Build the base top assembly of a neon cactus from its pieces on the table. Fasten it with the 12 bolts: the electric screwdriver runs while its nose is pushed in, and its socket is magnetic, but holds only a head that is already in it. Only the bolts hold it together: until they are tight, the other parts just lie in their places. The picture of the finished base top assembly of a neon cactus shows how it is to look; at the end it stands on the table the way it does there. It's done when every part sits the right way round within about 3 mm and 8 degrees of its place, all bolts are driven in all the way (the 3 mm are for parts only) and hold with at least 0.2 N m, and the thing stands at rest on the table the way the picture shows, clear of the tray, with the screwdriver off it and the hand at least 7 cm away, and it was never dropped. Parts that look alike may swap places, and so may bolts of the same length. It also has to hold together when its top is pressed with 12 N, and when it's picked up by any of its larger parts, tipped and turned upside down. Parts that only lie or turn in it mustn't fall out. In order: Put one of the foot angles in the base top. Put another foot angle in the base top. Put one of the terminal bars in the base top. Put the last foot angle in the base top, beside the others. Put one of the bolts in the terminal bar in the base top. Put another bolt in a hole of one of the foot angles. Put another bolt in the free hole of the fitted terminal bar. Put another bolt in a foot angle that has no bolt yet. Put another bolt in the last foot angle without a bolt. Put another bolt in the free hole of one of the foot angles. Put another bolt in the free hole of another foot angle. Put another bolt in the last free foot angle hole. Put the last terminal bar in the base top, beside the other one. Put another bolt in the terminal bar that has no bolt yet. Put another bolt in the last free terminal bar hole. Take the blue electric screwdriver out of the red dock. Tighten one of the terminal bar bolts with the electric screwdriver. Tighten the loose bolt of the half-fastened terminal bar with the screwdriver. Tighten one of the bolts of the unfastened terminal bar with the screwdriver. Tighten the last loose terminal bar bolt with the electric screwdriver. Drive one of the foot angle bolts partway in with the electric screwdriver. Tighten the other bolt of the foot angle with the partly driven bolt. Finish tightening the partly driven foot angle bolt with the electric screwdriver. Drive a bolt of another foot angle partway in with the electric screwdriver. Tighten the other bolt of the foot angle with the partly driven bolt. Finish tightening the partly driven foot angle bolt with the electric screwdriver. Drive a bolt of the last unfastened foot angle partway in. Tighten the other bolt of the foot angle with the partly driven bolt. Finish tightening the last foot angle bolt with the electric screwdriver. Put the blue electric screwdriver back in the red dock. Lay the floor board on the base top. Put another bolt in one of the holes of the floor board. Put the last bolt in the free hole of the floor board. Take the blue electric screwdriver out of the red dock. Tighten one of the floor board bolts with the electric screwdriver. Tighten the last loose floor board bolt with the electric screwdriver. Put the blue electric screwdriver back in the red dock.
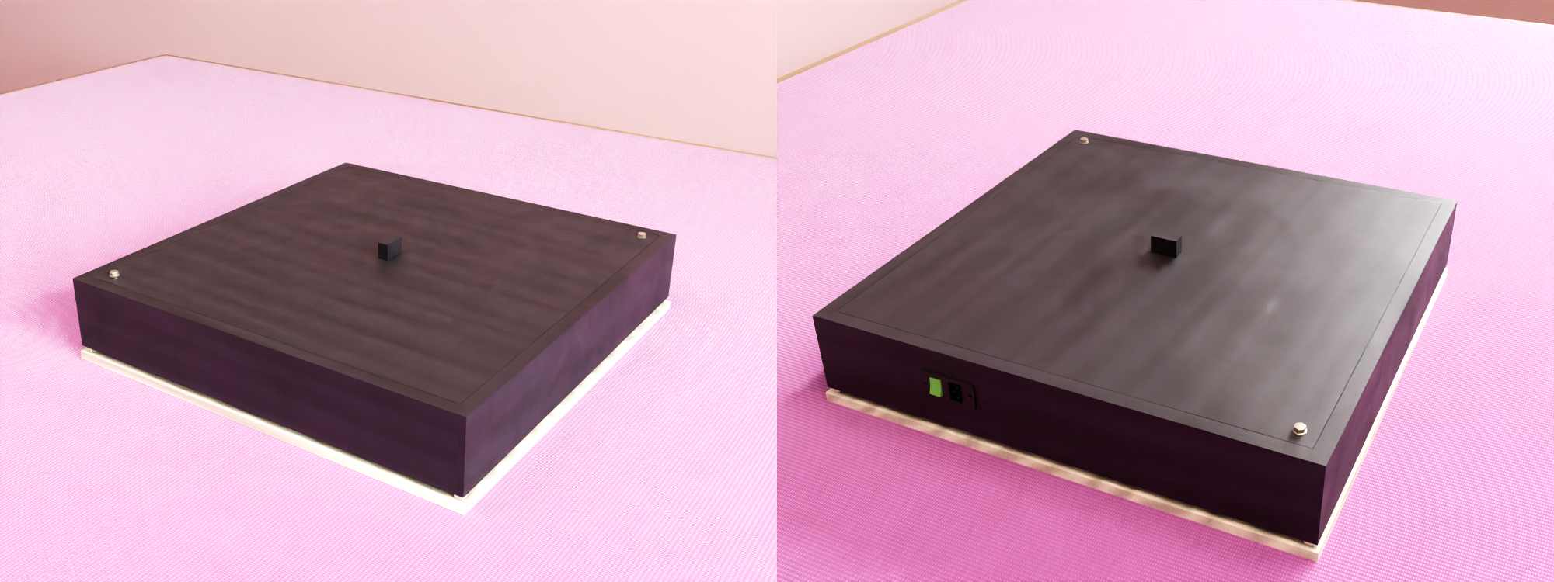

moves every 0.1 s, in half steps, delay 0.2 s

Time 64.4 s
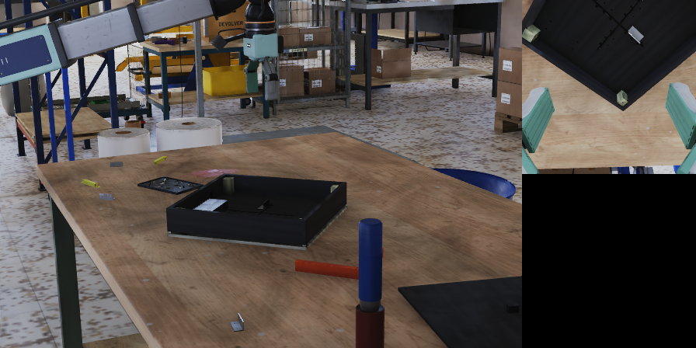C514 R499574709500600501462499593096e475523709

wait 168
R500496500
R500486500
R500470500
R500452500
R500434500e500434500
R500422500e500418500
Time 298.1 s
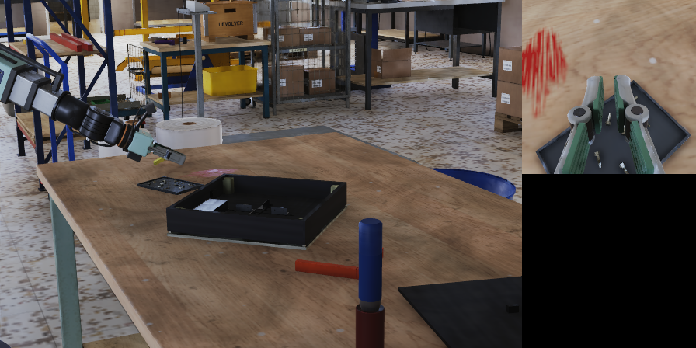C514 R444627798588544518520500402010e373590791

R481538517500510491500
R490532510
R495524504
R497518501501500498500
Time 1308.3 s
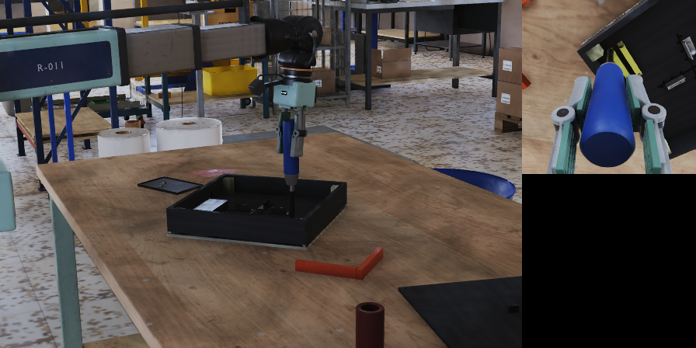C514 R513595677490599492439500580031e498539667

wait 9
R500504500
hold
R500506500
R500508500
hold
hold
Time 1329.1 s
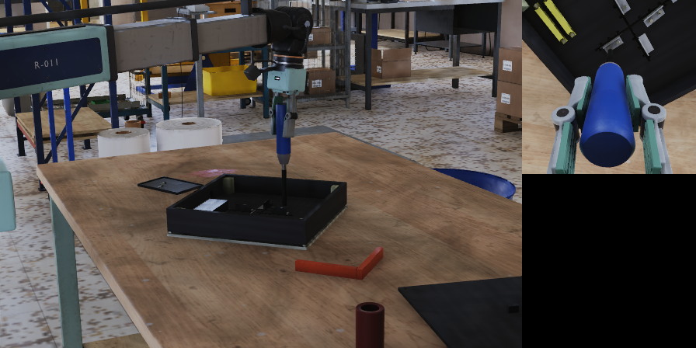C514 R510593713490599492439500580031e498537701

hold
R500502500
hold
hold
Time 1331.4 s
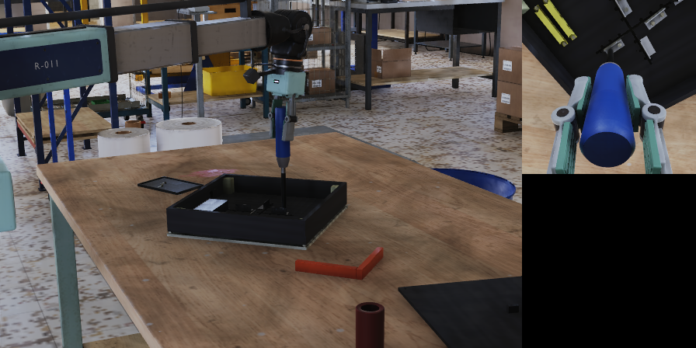C514 R509594712490599492439500580031e497538700

R500500500
hold
hold
hold
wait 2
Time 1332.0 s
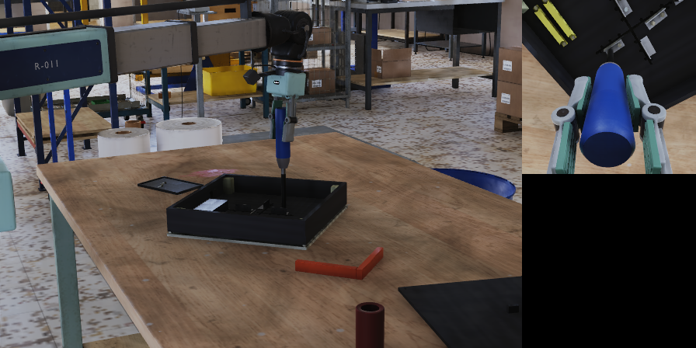C514 R509595712490599492439500580031e497539700

hold
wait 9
R500500500
R503500499
R503502499
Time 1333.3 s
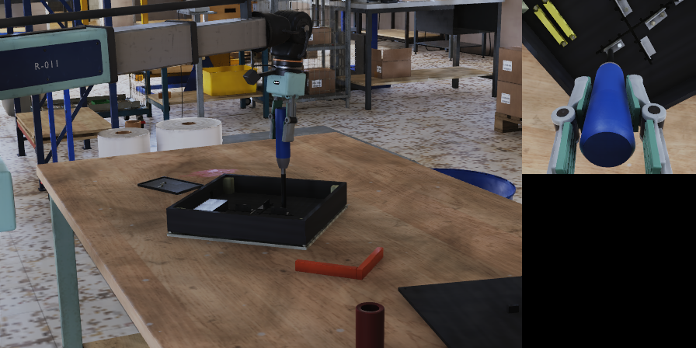C514 R509595712490599492439500580031e498539700

hold
R502502501
hold
R500498500
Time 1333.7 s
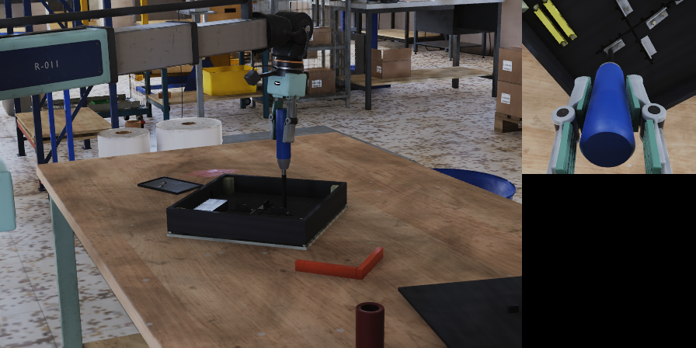C514 R510595712490599492439500580031e498539700

hold
hold
hold
hold
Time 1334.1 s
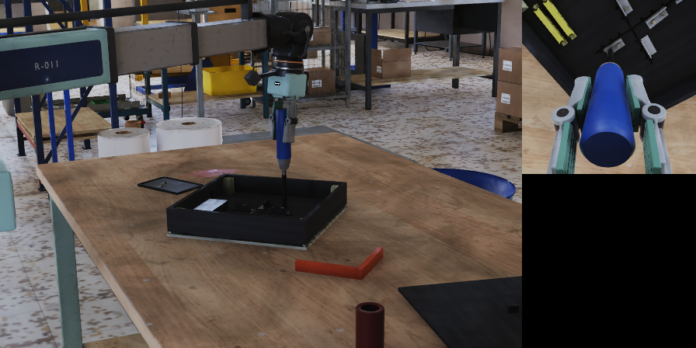C514 R510595712490599492439500580031e498539700

hold
hold
hold
hold
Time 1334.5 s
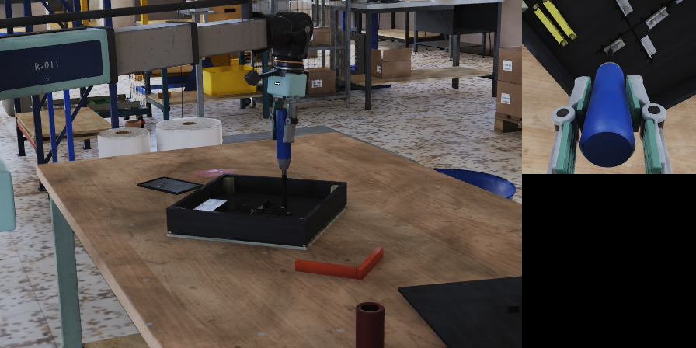C514 R510595712490599492439500580031e498539700

hold
hold
hold
hold
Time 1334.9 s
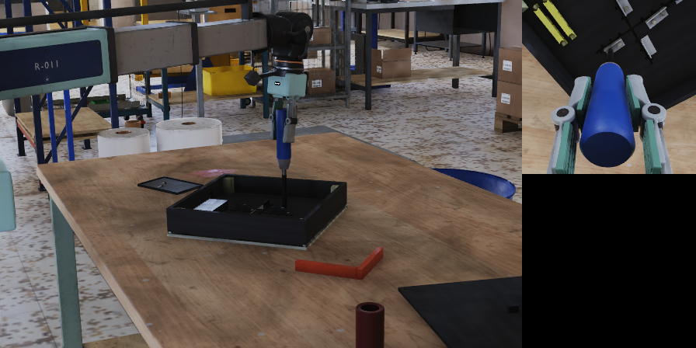C514 R510595712490599492439500580031e498539700

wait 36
R501500503
hold
R501502503
hold
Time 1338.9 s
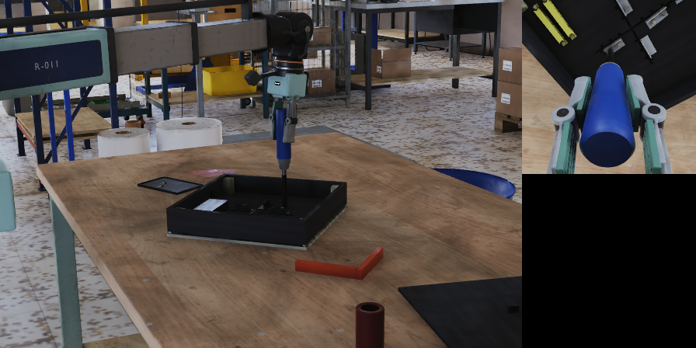C514 R510595712490599492439500580031e498539700

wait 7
R500504500
R500506500
hold
R500508500
hold
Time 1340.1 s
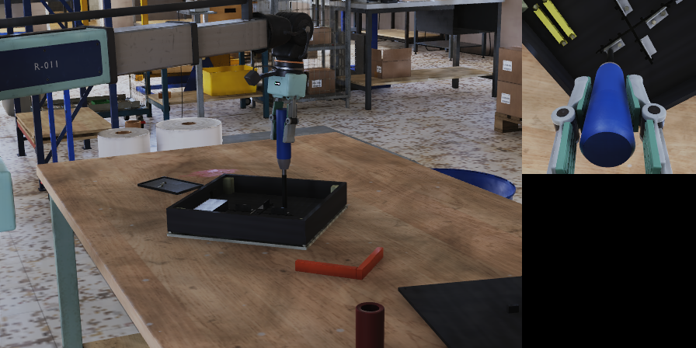C514 R510595712490599492439500580031e498539700

hold
hold
R502506501
R502508501
hold
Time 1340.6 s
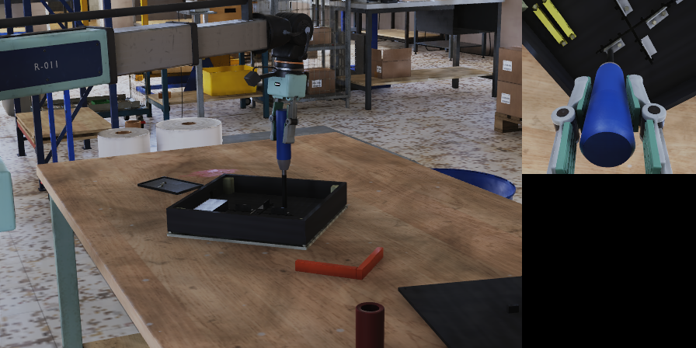C514 R510596712490599492439500580031e498540700

hold
hold
hold
R500508500
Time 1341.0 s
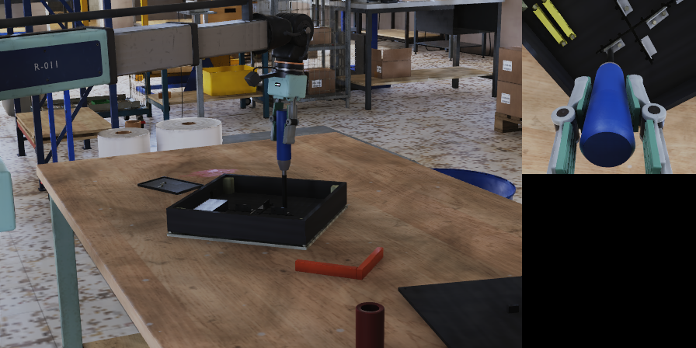C514 R510596712490599492439500580031e498540700

hold
hold
hold
hold
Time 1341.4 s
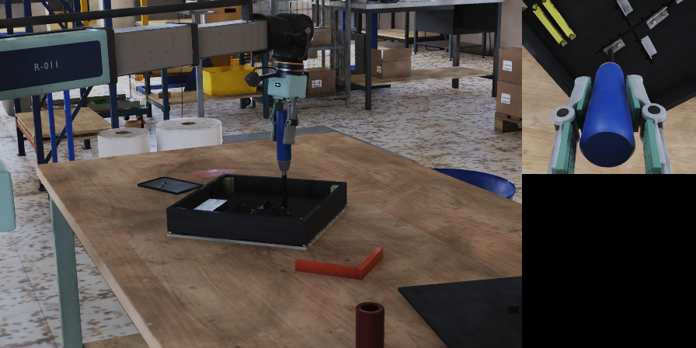C514 R510596712490599492439500580031e498540700

hold
hold
hold
hold
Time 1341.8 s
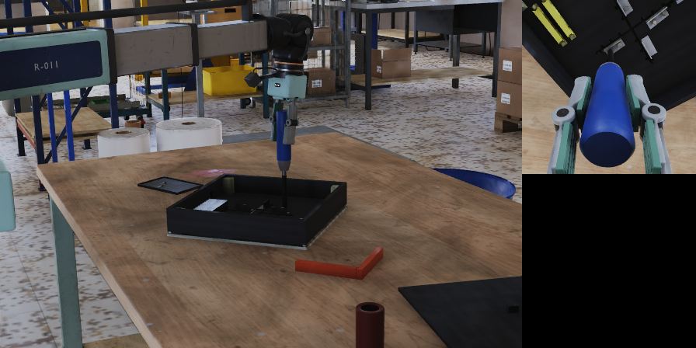C514 R510596712490599492439500580031e498540700

hold
hold
hold
R500502500
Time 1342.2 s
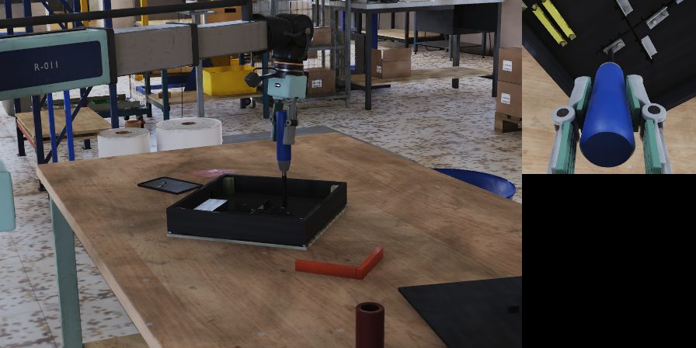C514 R510596712490599492439500580031e498540700

R500498500
R500494500
R502492501
R502488501
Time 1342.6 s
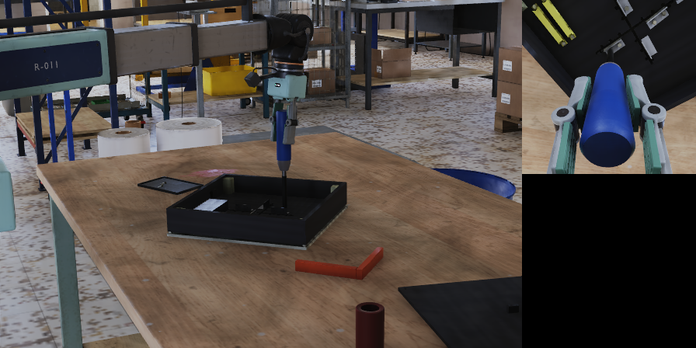C514 R510596712490599492439500580031e498540700

R500484500
hold
hold
hold
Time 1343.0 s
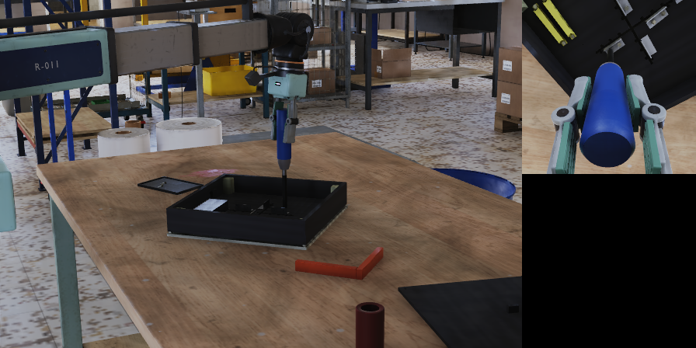C514 R510595713490599492439500580031e498539700

hold
hold
hold
hold
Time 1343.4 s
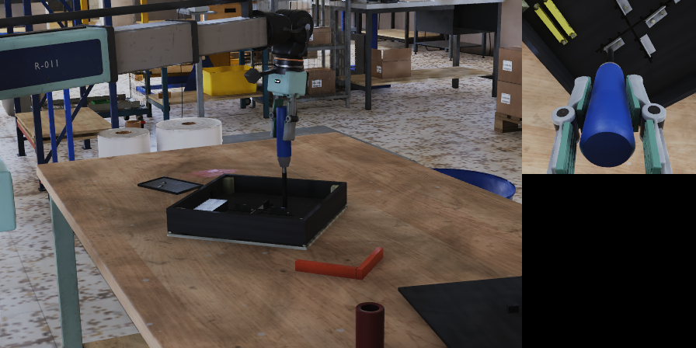C514 R510594712490599492439500580031e498538700

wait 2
R500494500
R500488500
R500478500
R499470502
R495458504
R491454511
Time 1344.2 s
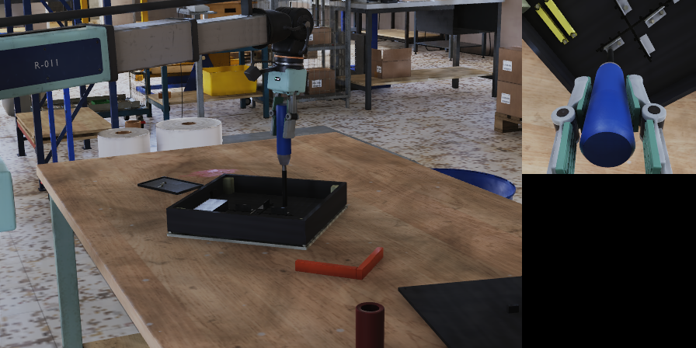C514 R510592712490599492439500580031e498537700

R488474521
R485500526
R487522523
R491530516
